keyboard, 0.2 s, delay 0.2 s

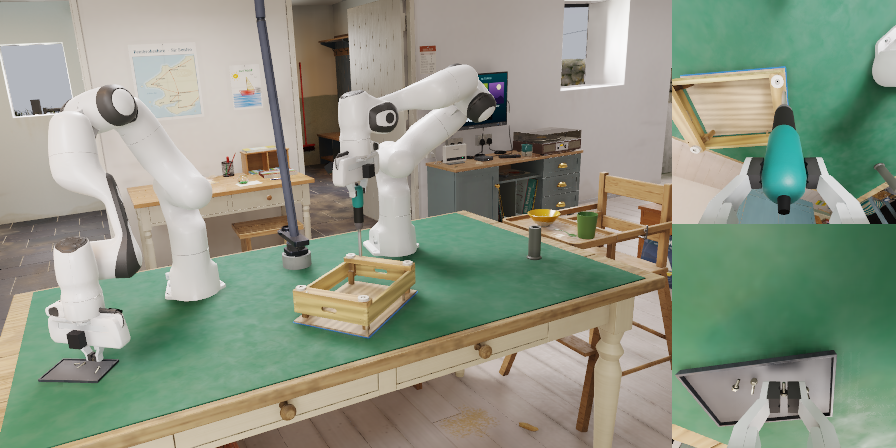R -616 623 1198, 1 100 0, 96 -1 -29, 6. L 42 354 1613, 0 100 1, 57 -1 82, 35. Camera 650, -2 27 96, 100 6 0

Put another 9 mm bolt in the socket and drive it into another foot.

R> x6 L> x10
